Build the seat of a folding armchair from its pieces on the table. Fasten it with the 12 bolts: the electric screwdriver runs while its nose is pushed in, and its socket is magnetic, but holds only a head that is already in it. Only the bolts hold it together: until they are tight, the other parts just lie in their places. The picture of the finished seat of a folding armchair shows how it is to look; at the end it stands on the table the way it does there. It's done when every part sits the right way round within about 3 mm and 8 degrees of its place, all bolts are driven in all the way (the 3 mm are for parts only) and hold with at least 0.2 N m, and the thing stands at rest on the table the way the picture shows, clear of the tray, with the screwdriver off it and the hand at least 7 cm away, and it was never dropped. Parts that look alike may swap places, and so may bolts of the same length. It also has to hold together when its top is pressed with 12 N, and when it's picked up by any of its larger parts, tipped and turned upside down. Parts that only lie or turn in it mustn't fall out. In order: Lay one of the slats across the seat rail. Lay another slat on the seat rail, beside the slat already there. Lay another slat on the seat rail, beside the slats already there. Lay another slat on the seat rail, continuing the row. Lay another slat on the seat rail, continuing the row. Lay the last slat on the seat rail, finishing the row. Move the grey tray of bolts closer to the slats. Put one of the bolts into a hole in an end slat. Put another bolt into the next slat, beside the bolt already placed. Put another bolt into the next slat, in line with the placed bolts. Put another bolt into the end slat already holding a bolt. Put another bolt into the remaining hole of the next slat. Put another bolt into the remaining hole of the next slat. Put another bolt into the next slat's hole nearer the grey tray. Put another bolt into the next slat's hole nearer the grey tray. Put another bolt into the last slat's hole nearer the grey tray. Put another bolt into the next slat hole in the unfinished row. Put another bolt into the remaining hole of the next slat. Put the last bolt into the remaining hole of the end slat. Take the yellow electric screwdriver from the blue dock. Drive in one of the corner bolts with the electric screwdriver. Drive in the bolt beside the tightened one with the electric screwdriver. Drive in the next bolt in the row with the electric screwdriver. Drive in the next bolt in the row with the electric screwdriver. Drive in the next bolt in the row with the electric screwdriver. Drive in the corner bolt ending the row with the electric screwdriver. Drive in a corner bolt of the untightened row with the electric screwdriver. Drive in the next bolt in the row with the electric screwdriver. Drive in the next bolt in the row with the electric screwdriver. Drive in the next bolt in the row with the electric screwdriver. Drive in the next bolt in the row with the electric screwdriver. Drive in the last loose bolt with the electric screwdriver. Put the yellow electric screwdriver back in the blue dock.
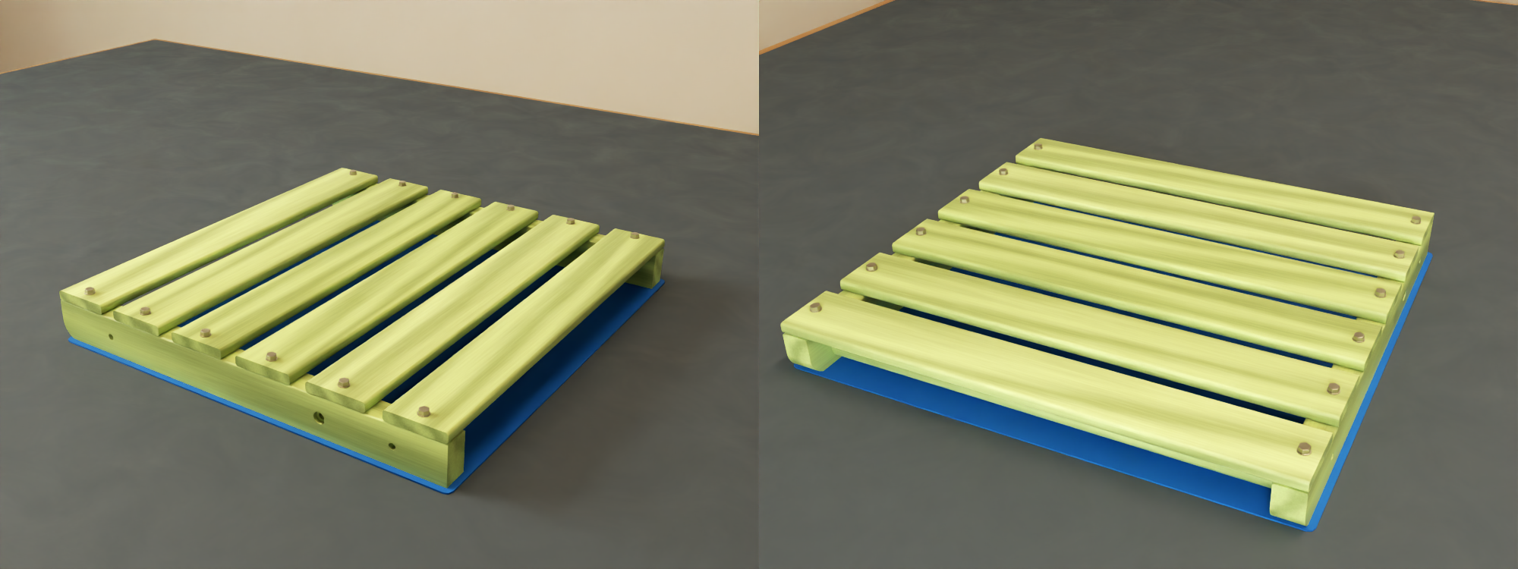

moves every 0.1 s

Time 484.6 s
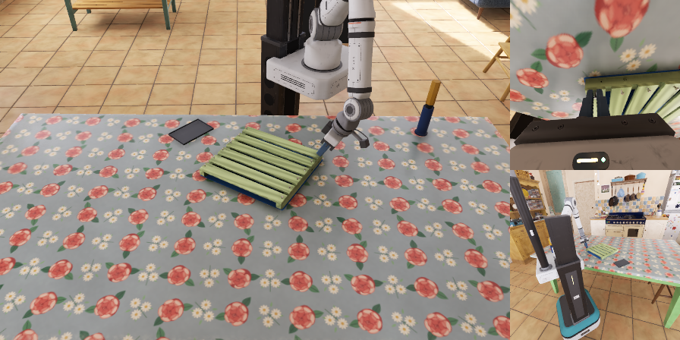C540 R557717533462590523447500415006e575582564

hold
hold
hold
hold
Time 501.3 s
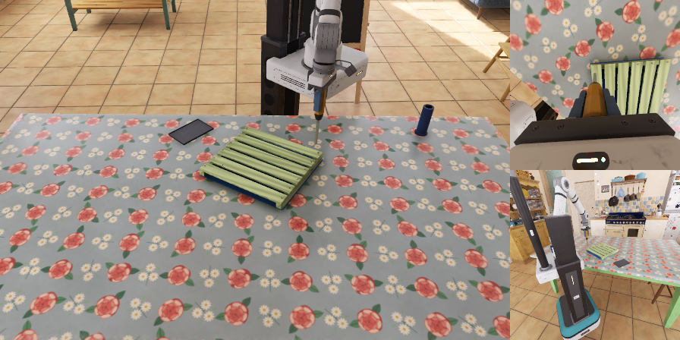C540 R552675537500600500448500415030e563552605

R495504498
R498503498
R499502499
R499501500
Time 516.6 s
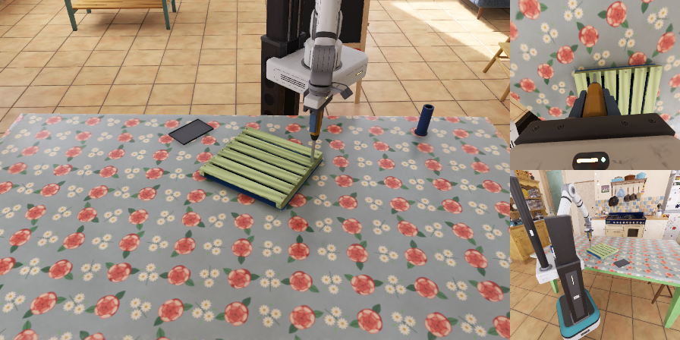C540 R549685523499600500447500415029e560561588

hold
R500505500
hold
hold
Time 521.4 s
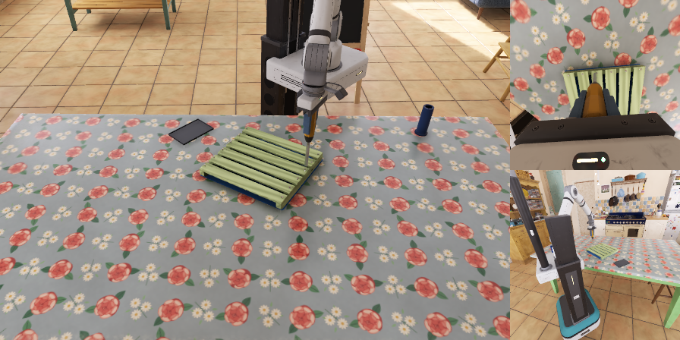C540 R543680513500600501447500415028e557563585

hold
hold
hold
hold
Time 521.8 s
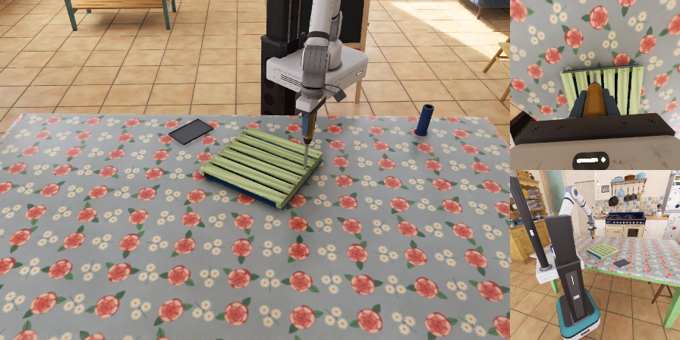C540 R542680512499600500447500415028e557564584

hold
hold
hold
hold
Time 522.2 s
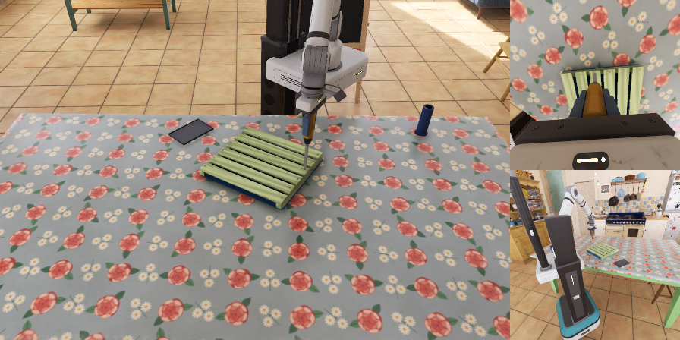C540 R542680512499600500447500415028e557564584

hold
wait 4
R501500500
R502503499
R502505499
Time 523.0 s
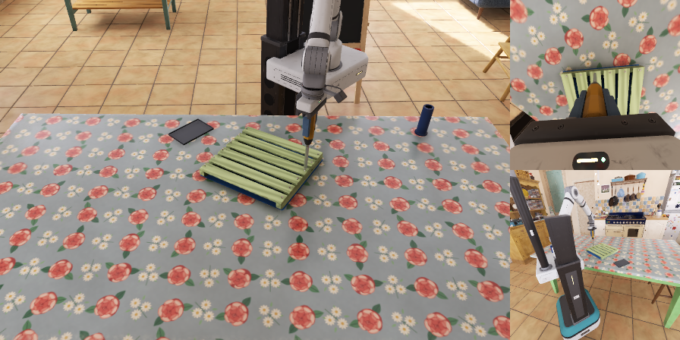C540 R542681512499600500447500415028e557564583

R501506499
R500506500
R500507500
hold
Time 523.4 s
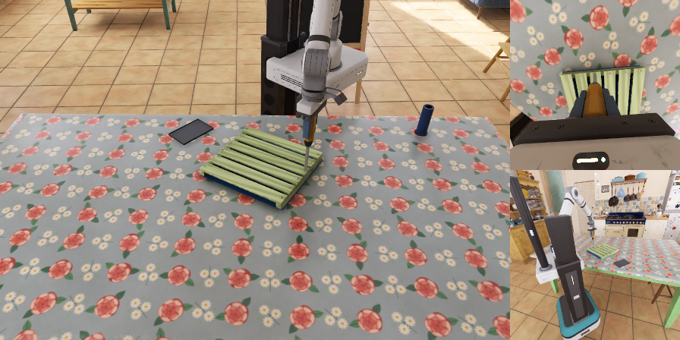C540 R543683512499600500447500415028e557565582

hold
R500504501
R501505502
R504506501
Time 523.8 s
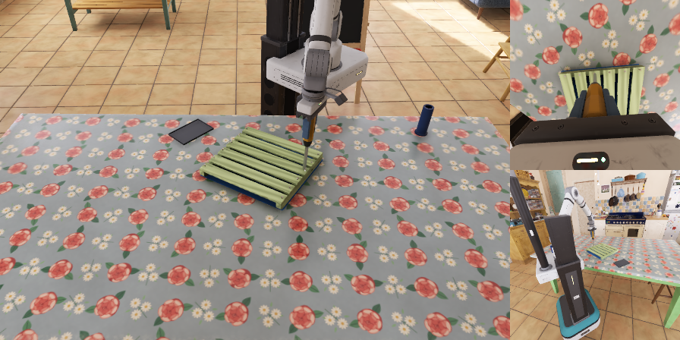C540 R542683512497600501447499415029e557565582

hold
hold
hold
hold
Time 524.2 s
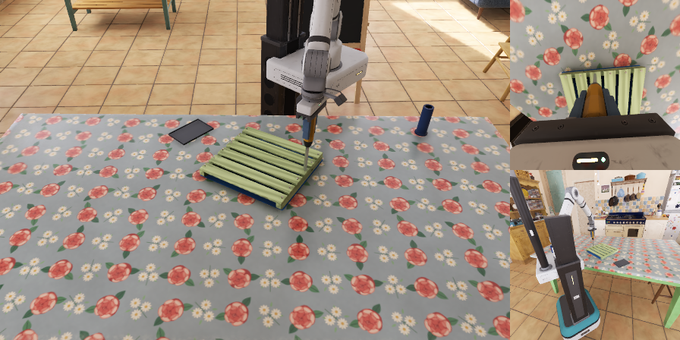C540 R543683512499600500447500415028e557565582

R500504500
R500505500
hold
R500505500
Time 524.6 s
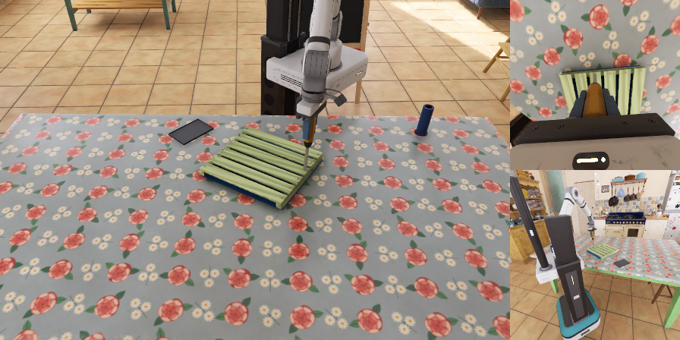C540 R543684512499600500447500415028e557566582

R500505500
hold
R500505500
hold
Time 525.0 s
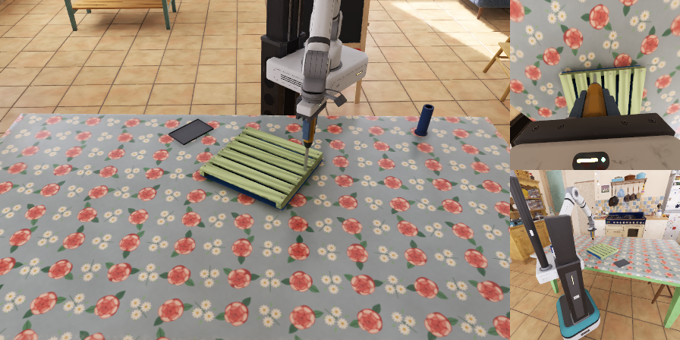C540 R543684512499600500447500415028e557566582

R500505500
hold
R500505500
R500506500
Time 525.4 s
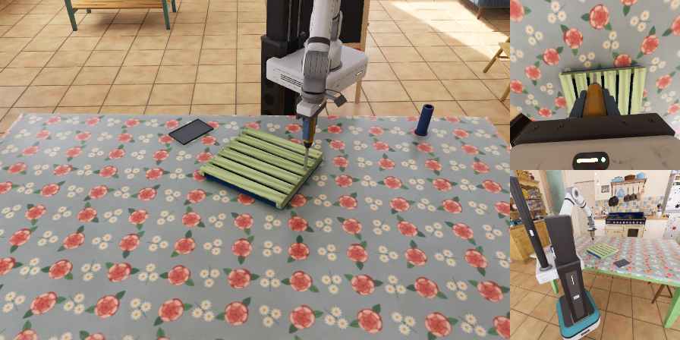C540 R543684512499600500447500415028e557566582

hold
R500505500
hold
R500505500
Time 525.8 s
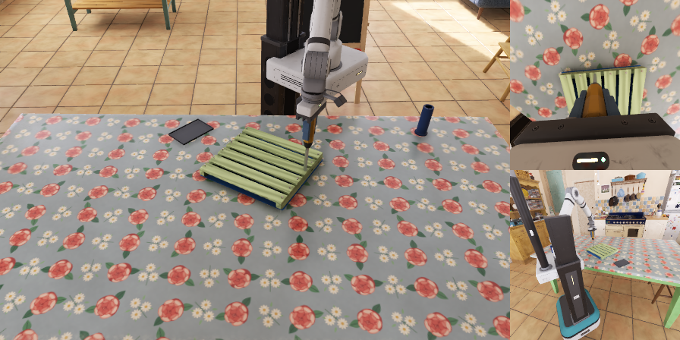C540 R543684512499600500447500415028e557566581

hold
R500506500
hold
R500505500
